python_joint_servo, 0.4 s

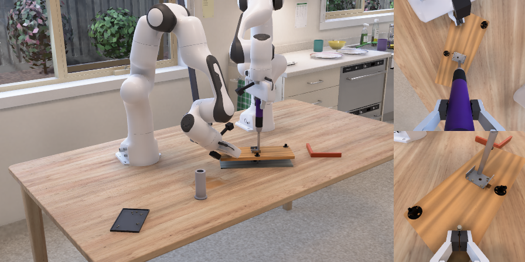R joints 46 14 -20 154 101 51 17, 361 -118 68, -6 77 -64, 100 8 0, 2. L joints 23 -7 22 137 4 49 -64, 399 20 258, -1 -1 -100, -97 26 1, 30. Camera 1762 -1279 768, -77 55 -31, 59 81 -2
right.servo_j([0.807, 0.247, -0.353, 2.696, 1.769, 0.895, 0.295])
right.gripper.move(0.002)
left.servo_j([0.395, -0.114, 0.384, 2.397, 0.079, 0.851, -1.110])
left.gripper.move(0.030)

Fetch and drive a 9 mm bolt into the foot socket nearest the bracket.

right.servo_j([0.807, 0.254, -0.352, 2.694, 1.773, 0.895, 0.291])
right.gripper.move(0.000)
left.servo_j([0.394, -0.119, 0.387, 2.402, 0.075, 0.842, -1.078])
left.gripper.move(0.000)
